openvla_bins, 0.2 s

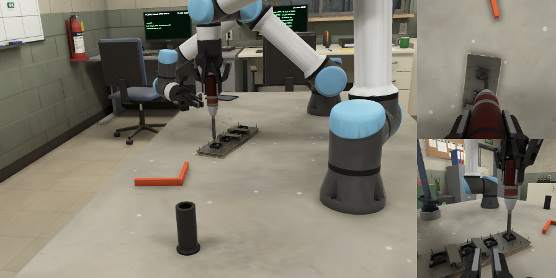R -42 -132 1544, 56 33 -76, -83 21 -52, 12. L 10 -165 1321, 5 95 31, -93 -6 35, 36. Camera 463, -5 -95 -31

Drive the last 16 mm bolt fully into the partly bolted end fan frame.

128 128 128 128 128 128 36 127 129 128 128 128 128 80
